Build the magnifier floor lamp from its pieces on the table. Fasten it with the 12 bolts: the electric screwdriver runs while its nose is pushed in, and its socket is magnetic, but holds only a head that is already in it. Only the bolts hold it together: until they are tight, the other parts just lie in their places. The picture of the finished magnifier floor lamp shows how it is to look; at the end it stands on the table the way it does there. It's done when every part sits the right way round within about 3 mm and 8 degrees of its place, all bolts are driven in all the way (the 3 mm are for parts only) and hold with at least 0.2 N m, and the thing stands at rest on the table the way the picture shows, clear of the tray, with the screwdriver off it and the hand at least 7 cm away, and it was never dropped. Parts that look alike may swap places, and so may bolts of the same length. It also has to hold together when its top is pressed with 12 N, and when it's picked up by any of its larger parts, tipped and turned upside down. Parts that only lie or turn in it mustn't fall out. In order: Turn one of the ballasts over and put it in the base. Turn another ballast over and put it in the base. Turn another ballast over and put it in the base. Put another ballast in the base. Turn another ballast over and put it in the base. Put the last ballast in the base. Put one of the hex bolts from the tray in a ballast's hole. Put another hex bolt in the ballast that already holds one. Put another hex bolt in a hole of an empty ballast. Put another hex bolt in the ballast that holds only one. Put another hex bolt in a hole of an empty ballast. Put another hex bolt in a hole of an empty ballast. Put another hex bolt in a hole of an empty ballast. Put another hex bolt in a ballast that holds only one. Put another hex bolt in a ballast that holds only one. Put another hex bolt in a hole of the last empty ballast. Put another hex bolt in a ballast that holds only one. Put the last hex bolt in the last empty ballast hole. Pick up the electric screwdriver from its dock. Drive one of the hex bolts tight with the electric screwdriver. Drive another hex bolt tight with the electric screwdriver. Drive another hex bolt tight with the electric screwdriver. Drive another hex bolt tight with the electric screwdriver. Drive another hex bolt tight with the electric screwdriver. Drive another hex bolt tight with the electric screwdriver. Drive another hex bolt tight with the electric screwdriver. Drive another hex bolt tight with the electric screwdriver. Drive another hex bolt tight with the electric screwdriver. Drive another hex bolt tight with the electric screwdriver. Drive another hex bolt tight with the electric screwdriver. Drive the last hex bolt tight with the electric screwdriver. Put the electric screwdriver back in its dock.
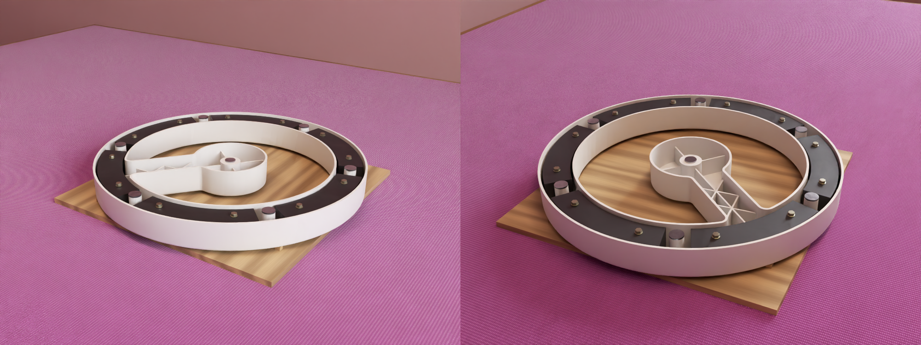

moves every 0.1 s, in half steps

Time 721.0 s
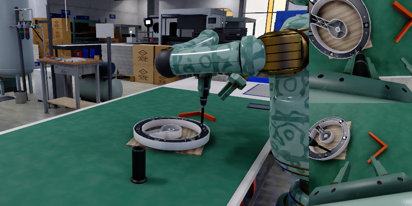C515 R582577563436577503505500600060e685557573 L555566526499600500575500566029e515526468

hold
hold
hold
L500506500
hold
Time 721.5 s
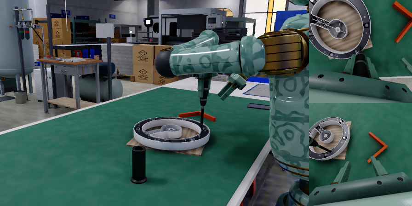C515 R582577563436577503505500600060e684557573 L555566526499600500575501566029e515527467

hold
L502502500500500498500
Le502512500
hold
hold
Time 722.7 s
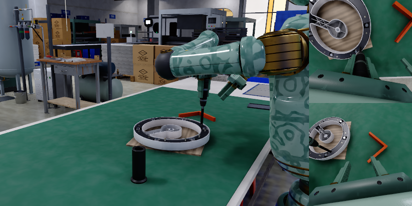C515 R582577563436577503505500600060e684557573 L554567526499600501575500566029e515528467

hold
L502506498
hold
hold
hold
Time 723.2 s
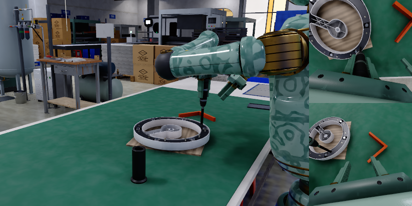C515 R582577563436577503505500600060e684557573 L554567526499600501575500566029e515528467

hold
L502506498
hold
L502506500
hold
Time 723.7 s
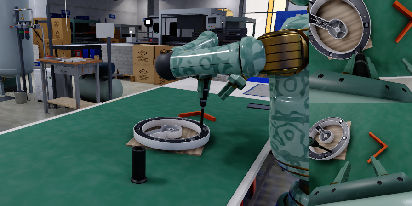C515 R582577563436577503505500600060e684557573 L554567526499600501575500566029e515529467

L502506498
hold
hold
hold
L502506498
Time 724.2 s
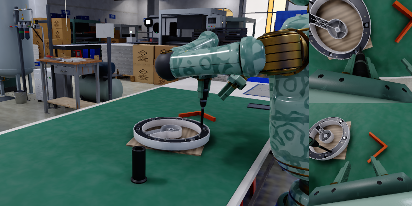C515 R582577563436577503505500600060e684557573 L555567526499600501575500566029e515529467

hold
L502506498
hold
L502506500
L502506498
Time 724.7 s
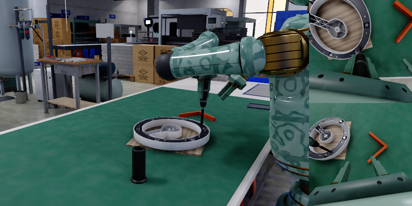C515 R582577563436577503505500600060e684557573 L555568526499600501575500566029e515529467

L502506498
hold
hold
L502506498
hold
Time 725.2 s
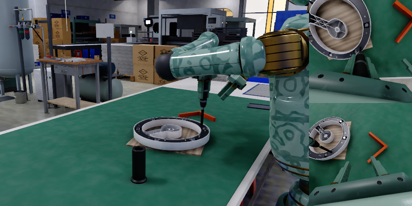C515 R582577563436577503505500600060e684557573 L555568526499600501575500566029e515529467

L502506498
L502508498
hold
hold
hold
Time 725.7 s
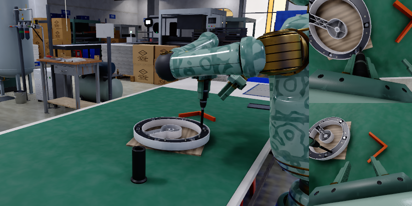C515 R582577563436577503505500600060e684557573 L555568526499600501575500566029e515529467

hold
L504506498
hold
hold
L502508498
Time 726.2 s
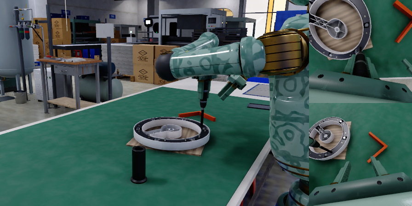C515 R582577563436577503505500600060e684557573 L555568526499600501575500566029e515529467

hold
hold
hold
hold
hold
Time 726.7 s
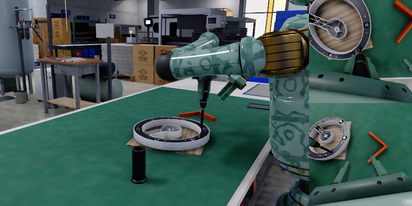C515 R582577563436577503505500600060e684557573 L555569526499600501575500566029e515529467

L502506498
hold
hold
hold
hold
hold
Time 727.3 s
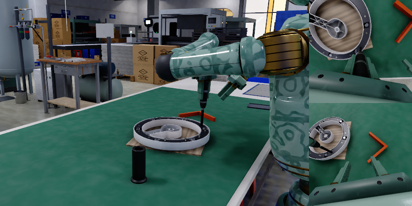C515 R582577563436577503505500600060e684557573 L555569526499600501575500566029e515529467

hold
hold
hold
hold
hold
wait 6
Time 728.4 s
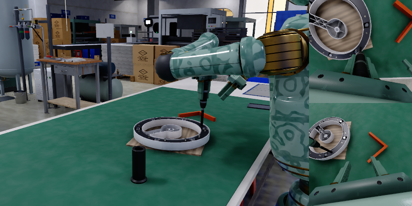C515 R582577563436577503505500600060e684557573 L555569526499600501575500566029e515529467

hold
hold
hold
hold
hold
hold
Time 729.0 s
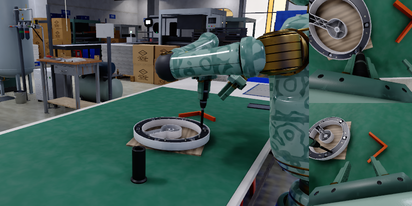C515 R582577563436577503505500600060e684557573 L555569526499600501575500566029e515530467

hold
hold
hold
hold
hold
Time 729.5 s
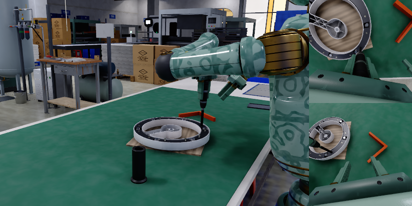C515 R582577563436577503505500600060e684557573 L555569526499600501575500566029e515530467

hold
hold
L502502498
L502494498
L502482498
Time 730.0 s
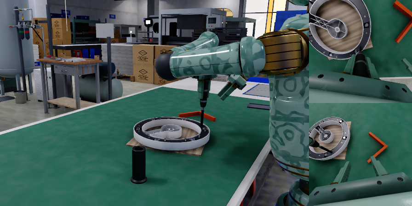C515 R582577563436577503505500600060e684557573 L555568526499600501575500566029e515529467

L502466498
L503456484
L502466456e482474474
L499478440
L500490438
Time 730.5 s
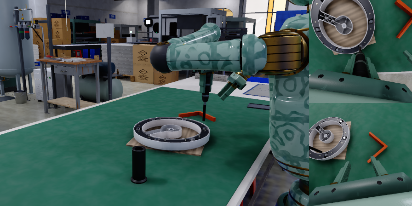C515 R582577563436577503505500600060e685557573 L555560516500600501575499566029e511522462

L500496450
L501498468
L500498482
L501498492
hold
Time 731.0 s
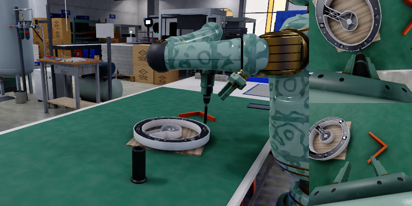C515 R582577563436577503505500600060e685557573 L555560510500600500575500566029e509521456

hold
hold
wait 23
L500504498
L500514496
L502520496e502524498
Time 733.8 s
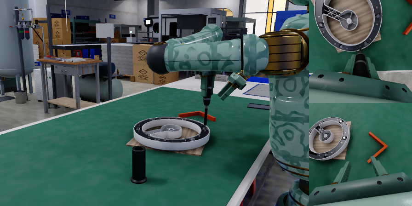C515 R582577563436577503505500600060e684557573 L555562510500600500575500566029e509522456

L502520498
L502516498
L500508498
L500504498
L502502500
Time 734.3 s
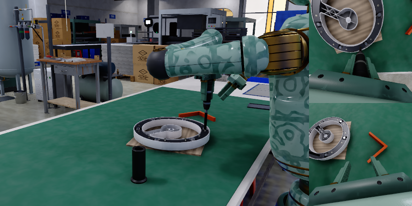C515 R582577563436577503505500600060e685556573 L555566509500600500575500566029e509526456

L502502500
hold
L500504498
hold
hold
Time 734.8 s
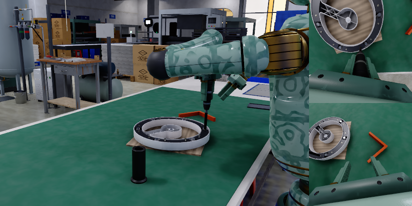C515 R582577563436577503505500600060e685556573 L555566509500600501575500566029e509526456

L500504500
hold
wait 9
L500504498
L500506498
hold
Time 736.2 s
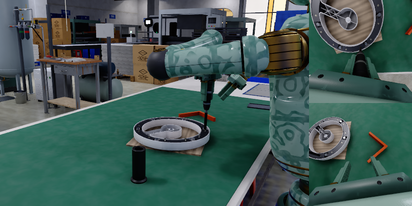C515 R582577563436577503505500600060e685556573 L555566510500600501575500566029e509527455

hold
hold
hold
hold
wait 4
L500504500
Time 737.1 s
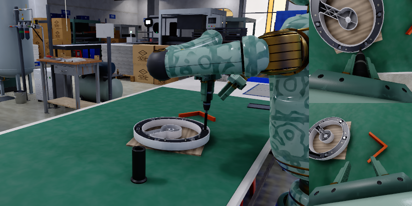C515 R582577563436577503505500600060e685556573 L555566509500600500575500566029e509527455

L502506500
L502508500
hold
hold
hold
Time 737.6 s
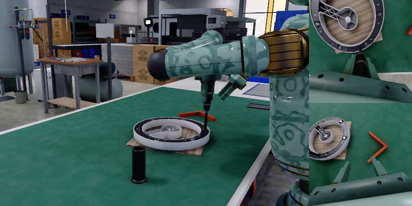C515 R582577563436577503505500600060e685556573 L555567510500600500575500566029e509527456

L500506500
hold
hold
hold
L502506498
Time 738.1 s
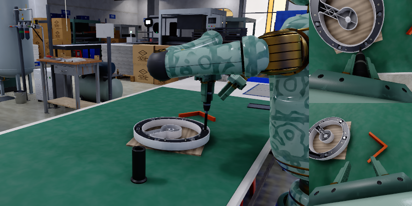C515 R582577563436577503505500600060e685556573 L555567510500600500575500566029e509527456

hold
hold
L500506500
hold
hold
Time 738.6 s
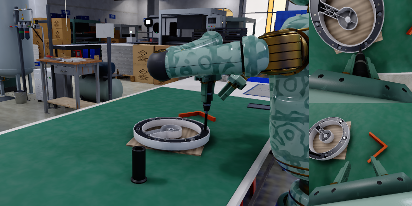C515 R582577563436577503505500600060e685556573 L555567510500600500575500566029e509527456

L500506498
hold
hold
hold
hold
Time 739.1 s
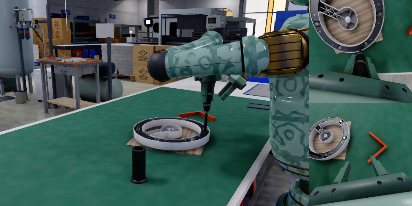C515 R582577563436577503505500600060e685556573 L555568509500600500575500566029e509528456

L500506500
L500508500
hold
hold
hold
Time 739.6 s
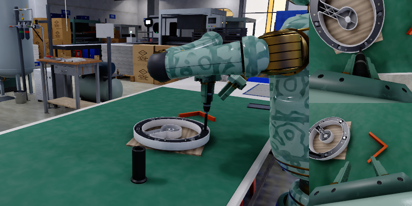C515 R582577563436577503505500600060e685556573 L555568510500600500575500566029e509528456

hold
hold
hold
hold
L500506498
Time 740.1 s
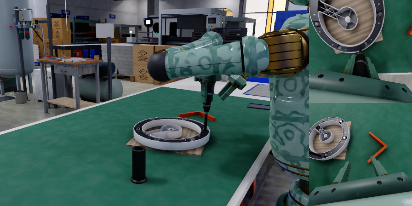C515 R582577563436577503505500600060e685556573 L555568510500600500575500566029e509528456

L500506500
L500506500
hold
L502506498
hold
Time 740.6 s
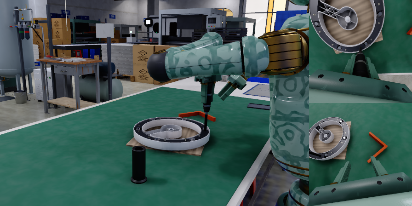C515 R582577563436577503505500600060e685556573 L555568509499600500575500566029e509528456

L500506500
L500506500
hold
hold
L500506500
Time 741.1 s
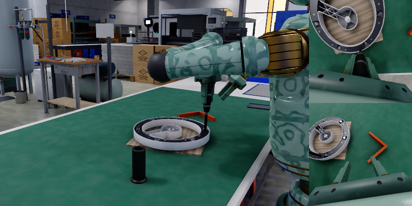C515 R582577563436577503505500600060e685556573 L555569510500600500575500566029e509528456

L500508500
hold
hold
hold
hold
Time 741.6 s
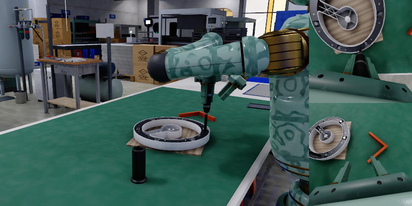C515 R582577563436577503505500600060e685556573 L555569510500600500575500567029e509528455

hold
hold
hold
hold
L500498500
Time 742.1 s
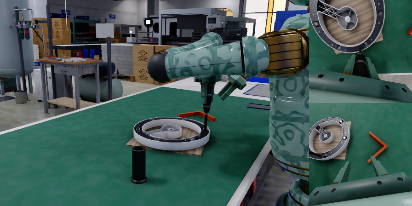C515 R582577563436577503505500600060e685556573 L555569510500600500575500566029e509528456

L500486500
L500472498
L499454494e496468500
L487458471
L471474445
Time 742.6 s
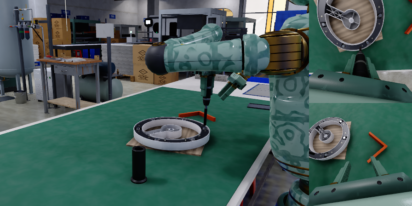C515 R582577563436577503505500600060e685556573 L553560505500600501575500566029e508522453

L464486436
L469492443e484498436
L479496460
L486498473
L493498485
